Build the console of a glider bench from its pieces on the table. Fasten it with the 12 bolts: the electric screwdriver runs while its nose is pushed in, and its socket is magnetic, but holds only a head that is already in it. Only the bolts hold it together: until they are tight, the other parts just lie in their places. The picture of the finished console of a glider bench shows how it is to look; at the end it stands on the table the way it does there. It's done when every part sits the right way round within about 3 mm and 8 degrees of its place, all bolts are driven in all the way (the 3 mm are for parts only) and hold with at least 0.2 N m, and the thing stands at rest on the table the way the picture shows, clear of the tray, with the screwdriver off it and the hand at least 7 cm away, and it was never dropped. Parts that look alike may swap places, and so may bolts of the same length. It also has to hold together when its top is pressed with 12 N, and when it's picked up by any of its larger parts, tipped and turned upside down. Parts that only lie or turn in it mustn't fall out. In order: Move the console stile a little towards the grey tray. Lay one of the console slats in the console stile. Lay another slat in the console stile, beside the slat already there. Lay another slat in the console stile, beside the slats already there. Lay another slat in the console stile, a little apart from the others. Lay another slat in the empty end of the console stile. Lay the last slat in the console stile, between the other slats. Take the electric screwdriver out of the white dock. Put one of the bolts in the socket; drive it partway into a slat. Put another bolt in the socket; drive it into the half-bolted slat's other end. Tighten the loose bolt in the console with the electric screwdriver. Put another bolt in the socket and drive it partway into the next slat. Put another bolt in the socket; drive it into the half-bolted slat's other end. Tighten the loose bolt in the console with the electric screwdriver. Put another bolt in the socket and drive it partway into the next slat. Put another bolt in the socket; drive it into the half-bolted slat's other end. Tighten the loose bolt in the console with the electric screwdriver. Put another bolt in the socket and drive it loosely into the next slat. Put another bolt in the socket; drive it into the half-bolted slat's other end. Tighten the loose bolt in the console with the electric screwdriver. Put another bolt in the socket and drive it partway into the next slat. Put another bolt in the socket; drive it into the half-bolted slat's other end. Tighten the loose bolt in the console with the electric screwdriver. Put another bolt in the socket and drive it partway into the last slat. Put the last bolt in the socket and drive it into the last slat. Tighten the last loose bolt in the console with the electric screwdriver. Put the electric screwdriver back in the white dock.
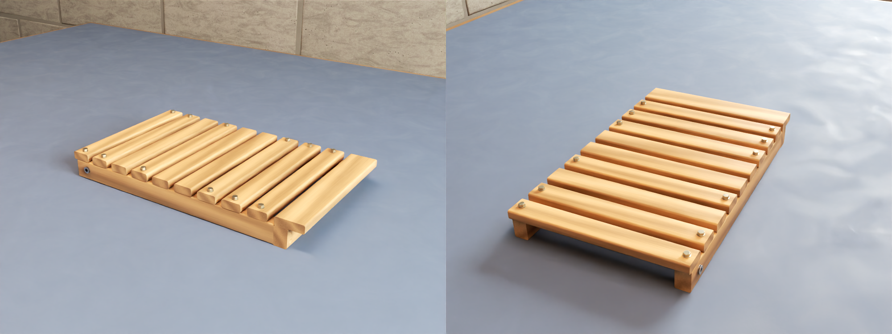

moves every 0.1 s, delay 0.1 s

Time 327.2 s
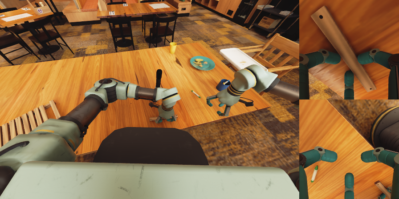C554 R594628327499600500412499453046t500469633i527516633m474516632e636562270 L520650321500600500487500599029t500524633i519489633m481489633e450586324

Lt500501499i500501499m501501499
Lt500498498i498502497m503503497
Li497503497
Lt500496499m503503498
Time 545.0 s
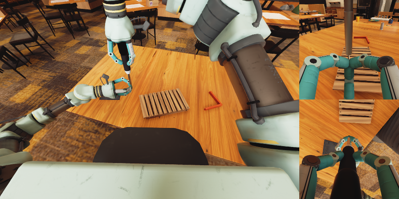C554 R473563346499600501476501403022t500480646i514508646m482511646e538520321 L474604346595510529530450418000t500507633i507496633m493496633e372596275

Rt498522488m524482484 Li497502498
Rt498522488 L502500498
Rt498522488m524482483 L501498499
Rt498522488 L501498499
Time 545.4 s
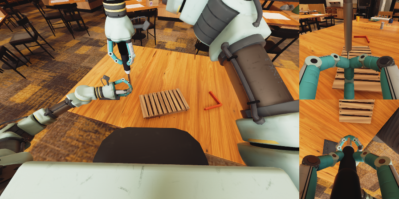C554 R473562346499600501476501403022t500480646i514508646m481511646e538520321 L474605346595510529530450418000t500507633i506497632m493496633e373596275

Rt498522488
Rt498522488
Rt498522488
Rt498522488
Rt498522488
Rt498522488
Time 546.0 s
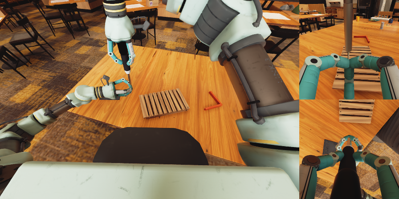C554 R473562346499600501476501403022t500480646i514508646m481511646e538520321 L474605346595510529530450418000t500507633i506497632m493496633e372596275

Rt498522488
Rt498522488
Rt498522488
Rt498522488
Rt498522488
Rt498522488
Rt498522488
Rt498522488
Rt498522488
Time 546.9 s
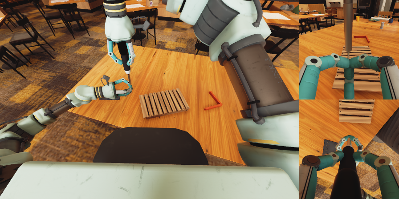C554 R473562346499600501476501403022t500480646i514508646m481511646e538520321 L474605346595510529530450418000t500507633i506497632m493496633e372596275

Rt498522488
Rt498522488
Rt498522488
Rt498522488
Rt498522488
Rt498522488i481488487
Rt498522488
Rt498522488m525482483
Rt498522488
Rt498522488
Rt498522488
Rt498522488
Rt498522488
